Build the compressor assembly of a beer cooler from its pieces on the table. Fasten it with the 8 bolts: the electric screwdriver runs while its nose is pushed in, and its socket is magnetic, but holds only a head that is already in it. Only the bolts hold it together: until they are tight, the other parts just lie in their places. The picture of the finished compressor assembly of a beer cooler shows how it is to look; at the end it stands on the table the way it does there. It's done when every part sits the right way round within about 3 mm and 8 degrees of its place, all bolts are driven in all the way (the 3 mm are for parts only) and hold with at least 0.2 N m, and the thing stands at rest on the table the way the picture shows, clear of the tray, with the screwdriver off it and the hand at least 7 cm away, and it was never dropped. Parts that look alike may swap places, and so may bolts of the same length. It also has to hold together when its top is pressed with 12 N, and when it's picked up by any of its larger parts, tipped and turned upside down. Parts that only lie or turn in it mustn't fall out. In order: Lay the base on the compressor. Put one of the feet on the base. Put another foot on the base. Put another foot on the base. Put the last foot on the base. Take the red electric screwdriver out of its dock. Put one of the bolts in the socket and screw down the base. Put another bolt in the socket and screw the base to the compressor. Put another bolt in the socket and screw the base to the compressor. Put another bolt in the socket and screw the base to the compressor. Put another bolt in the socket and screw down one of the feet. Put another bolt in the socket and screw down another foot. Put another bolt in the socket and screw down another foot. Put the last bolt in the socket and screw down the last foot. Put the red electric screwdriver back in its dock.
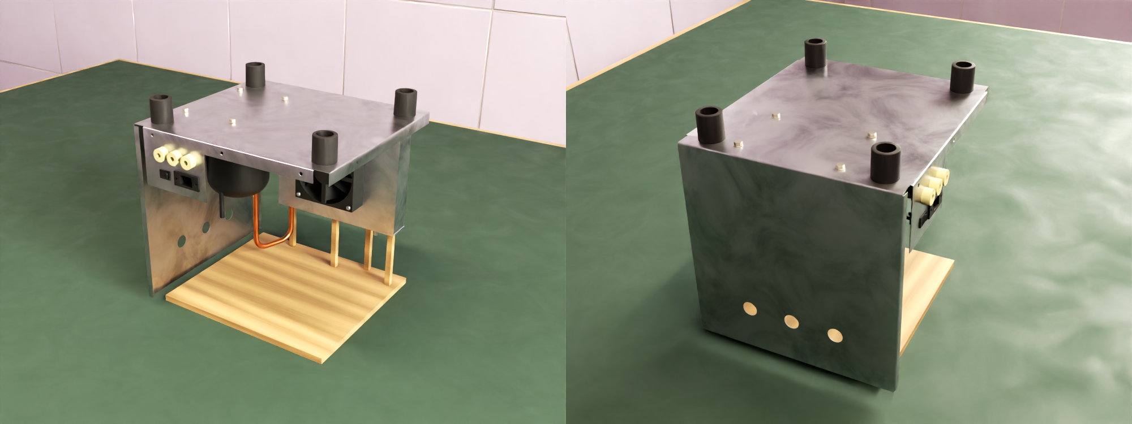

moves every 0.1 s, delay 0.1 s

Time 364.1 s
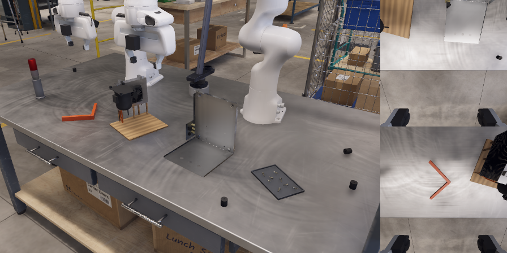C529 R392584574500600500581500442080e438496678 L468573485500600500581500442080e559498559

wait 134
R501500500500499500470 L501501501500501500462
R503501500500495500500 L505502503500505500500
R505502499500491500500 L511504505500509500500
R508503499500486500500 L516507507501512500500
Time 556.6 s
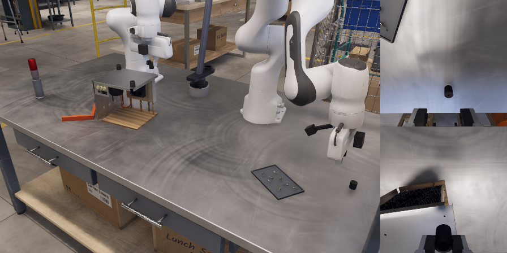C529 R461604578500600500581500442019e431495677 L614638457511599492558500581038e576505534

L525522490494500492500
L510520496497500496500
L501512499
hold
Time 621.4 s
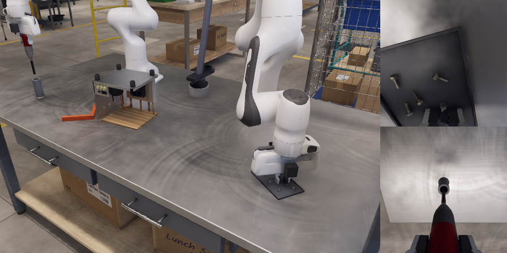C529 R316594629500600500581500442034e413497682 L571659460500600500599500514011e565515521

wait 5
L500500500500500500489
hold
hold
hold
hold
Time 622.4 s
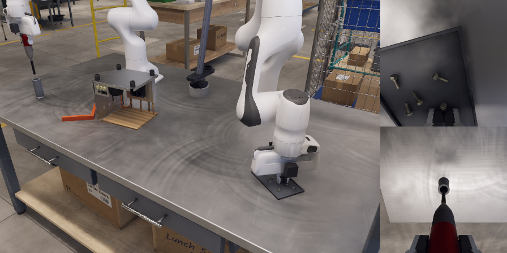C529 R316594629500600500581500442034e413497682 L572659459500600500599500514002e565515521

hold
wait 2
L500498500
L500493500
L500487500
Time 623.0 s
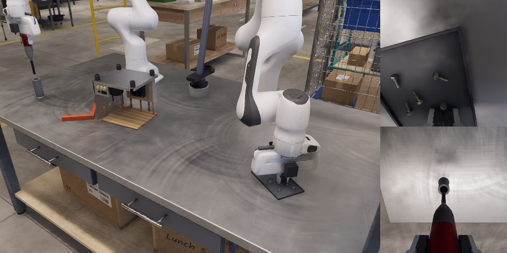C529 R316594629500600500581500442034e413497682 L572659460500600500599500514002e565515521

L499485500
L498487500
L499493500
L500498500
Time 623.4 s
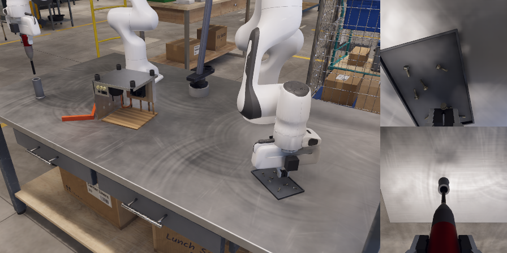C529 R316594629500600500581500442034e413497682 L571653460500600500599500514002e565511525

hold
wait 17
R505493496 L498494501500500501500
R512484492 L495486503501499502500
R520474487 L486482509504496506500
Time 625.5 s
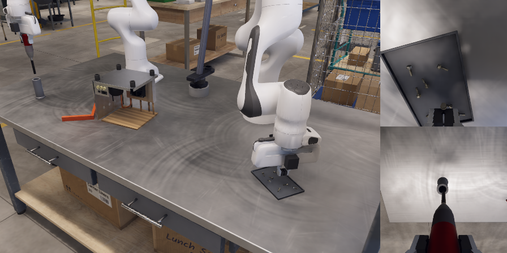C529 R318592627500600500581500442034e413497683 L571651460499600500599501515002e566510527

R527467483 L474484518508493510500
R532461481 L466485522510492511500
R534459480 L464484522511492512500
R534461479e507504520 L464485522512492512500
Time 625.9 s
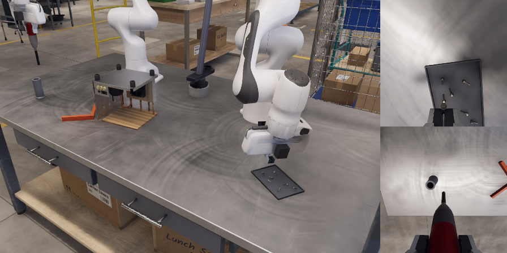C529 R329577620499600500581500442034e418498695 L559644468486598510596511525002e567505534

R534464479 L464486522512491512500
R535467477 L464486522512491512500
R538471475 L464485522513492512500
R541476473 L464485523513493512500
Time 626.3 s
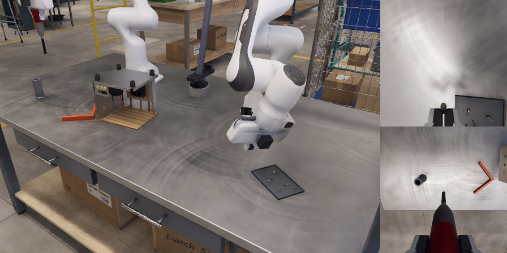C529 R344563610499600500581500441034e421499702 L544638477467592523589522541002e568502541

R543481472 L464484522513493511500
R545487470 L464484522514493511500
R547493469e499499496 L464483523515493511500
R547497470 L464484524515493511500
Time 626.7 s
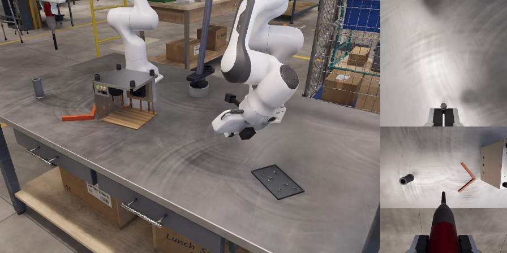C529 R363556598499600500581500441034e424499702 L529631487451579536580525555002e568500545

R546499471 L465484523515493510500
R546500471 L465484523515494510500
R546501471 L465484523515495510500
R545501470500499500500 L464484523515495510500
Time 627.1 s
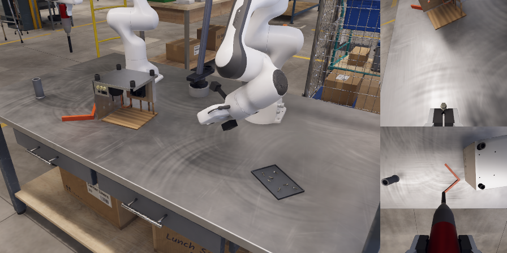C529 R382555585500600500581500441034e424498699 L514624497437563545570522567002e567500547

R545500469 L464484522516495509500
R546499469 L464484522516496509500
R546498469 L465484521516496509500
R545498469 L465485521517497509500
